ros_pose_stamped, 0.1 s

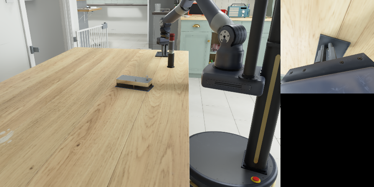R 555 -281 18, 0 0 -100, 62 78 0, 11. Base. Camera -123 1369 429, 44 -82 -38, -88 -47 0
pose: {position: {x: 0.5550, y: -0.2809, z: 0.0182}, orientation: {x: -0.331, y: -0.944, z: 0.001, w: 0.001}}
gripper: {position: 0.0110}
base: {forward: 0.0000, left: 0.0000, turn_left: 0.000}

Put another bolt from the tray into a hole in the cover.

pose: {position: {x: 0.5538, y: -0.2811, z: 0.0164}, orientation: {x: -0.331, y: -0.944, z: 0.002, w: 0.001}}
base: {forward: 0.0000, left: -0.0002, turn_left: 0.000}
